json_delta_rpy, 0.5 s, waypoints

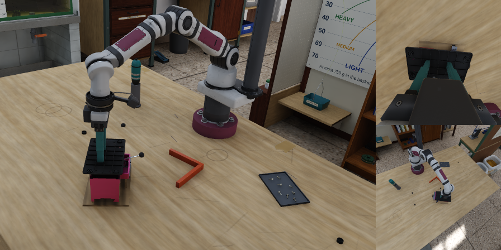R 528 52 123, 0 -1 -100, -61 -79 1, 44. Camera 973 785 699, -63 -60 -49, -72 68 9

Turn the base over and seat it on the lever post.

{"arm": {"position": {"x": -2.8, "y": 4.6, "z": -13.5}, "rotation": {"roll": 0.3, "pitch": 0.1, "yaw": 0.0}, "grip": 0.43}}
